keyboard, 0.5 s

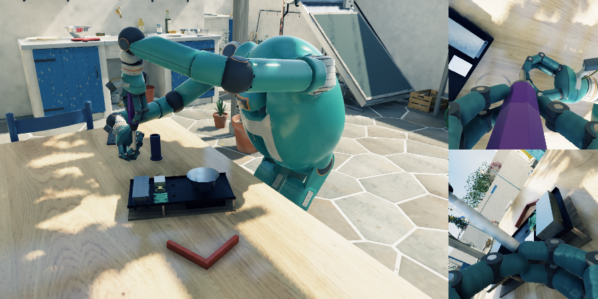R -284 479 1088, 51 14 -85, -58 79 -21, 0, tips 0 -5 129, 12 5 130, -12 4 130. L -274 341 1054, -12 96 24, -68 -26 69, 22, tips 0 19 145, 12 -21 146, -12 -19 146. Base. Camera 590, 1 39 92, 100 -1 0

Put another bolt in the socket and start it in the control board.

R> a1 w1 i5 j2 L> d2 r10 s3 x15
